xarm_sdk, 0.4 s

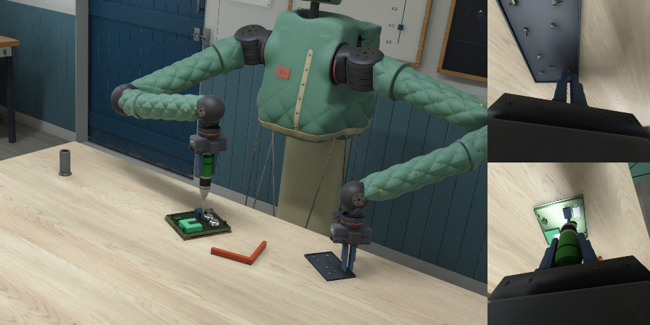R 631 -8 183, 0 0 -100, -91 42 0, 36. L 591 501 27, 16 13 -98, -64 77 0, 8. Base. Camera 2084 1066 898, -79 -51 -35, -57 82 9
right.set_servo_cartesian([631.1, -8.1, 183.4, 179.9, -0.1, -115.0])
right.set_gripper_position(280)
left.set_servo_cartesian([591.0, 501.0, 27.2, -179.9, 11.9, -140.2])
left.set_gripper_position(61)
base.move(0.0, 0.0, 0.0)

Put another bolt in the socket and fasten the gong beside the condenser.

right.set_servo_cartesian([631.3, -8.3, 197.0, 180.2, 0.0, -115.0])
right.set_gripper_position(205)
left.set_servo_cartesian([590.7, 500.9, 27.1, -179.9, 11.8, -140.2])
left.set_gripper_position(69)
